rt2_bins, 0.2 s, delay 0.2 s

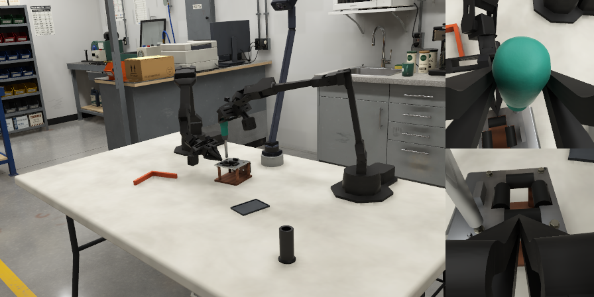R 271 -52 83, -14 87 -46, 99 16 0, 0. L 238 -49 238, -5 -77 -64, -100 5 2, 34. Camera 1430 1217 632, -65 -70 -28, -72 69 -6

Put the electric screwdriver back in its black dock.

0 128 128 128 128 128 128 255 141 133 140 128 129 135 162
